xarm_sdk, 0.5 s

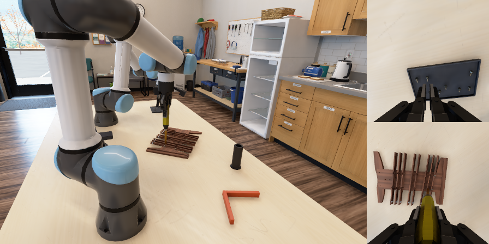R 330 -21 195, -1 -1 -100, -57 -82 2, 29. L 465 614 46, -17 5 -98, -27 -96 0, 6. Camera 39 -926 521, 36 85 -37, 92 -38 3
right.set_servo_cartesian([329.5, -20.5, 195.1, 179.1, 0.1, -35.0])
right.set_gripper_position(284)
left.set_servo_cartesian([464.6, 613.7, 45.8, -180.0, 10.0, -15.9])
left.set_gripper_position(60)

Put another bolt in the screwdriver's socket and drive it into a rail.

right.set_servo_cartesian([329.4, -20.7, 190.8, 179.6, 0.0, -35.0])
right.set_gripper_position(187)
left.set_servo_cartesian([464.6, 613.9, 46.0, -180.0, 10.0, -15.9])
left.set_gripper_position(80)
